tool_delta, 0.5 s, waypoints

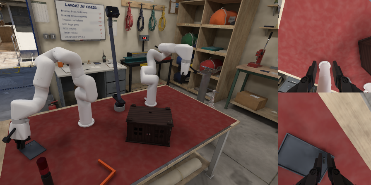R -691 716 697, -6 97 -24, -100 -5 6, 13. L 408 432 1243, 0 100 0, -44 0 -90, 40. Camera 762, 2 42 91, 100 -5 0

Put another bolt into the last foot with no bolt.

R497498515500500499497 L500500500
